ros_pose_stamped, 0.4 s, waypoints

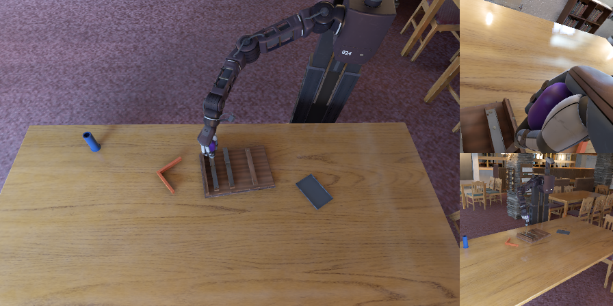R 568 -494 193, 9 23 -97, 92 -40 0, 19, tips 13 22 104, 19 51 104, 6 57 105, -8 36 47, -18 35 43. Base. Camera 1162 -314 1180, -52 -9 -85, -21 98 2
pose: {position: {x: 0.5678, y: -0.4939, z: 0.1934}, orientation: {x: -0.830, y: -0.544, z: -0.102, w: 0.069}}
gripper: {position: 0.0191}
thumb: {thumb_x: 0.0130, thumb_y: 0.0221, thumb_z: 0.1044}
index: {index_x: 0.0194, index_y: 0.0509, index_z: 0.1036}
middle: {middle_x: 0.0058, middle_y: 0.0567, middle_z: 0.1048}
ring: {ring_x: -0.0082, ring_y: 0.0363, ring_z: 0.0469}
little: {little_x: -0.0180, little_y: 0.0348, little_z: 0.0426}
base: {forward: 0.0000, left: 0.0000, turn_left: 0.000}

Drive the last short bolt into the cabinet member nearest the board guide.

pose: {position: {x: 0.5680, y: -0.4942, z: 0.1901}, orientation: {x: -0.831, y: -0.543, z: -0.102, w: 0.070}}
gripper: {position: 0.0045}
thumb: {thumb_x: 0.0132, thumb_y: 0.0372, thumb_z: 0.1001}
index: {index_x: 0.0189, index_y: 0.0462, index_z: 0.1025}
middle: {middle_x: 0.0051, middle_y: 0.0455, middle_z: 0.1005}
ring: {ring_x: -0.0082, ring_y: 0.0360, ring_z: 0.0470}
little: {little_x: -0.0177, little_y: 0.0348, little_z: 0.0427}
base: {forward: 0.0000, left: -0.0001, turn_left: 0.000}
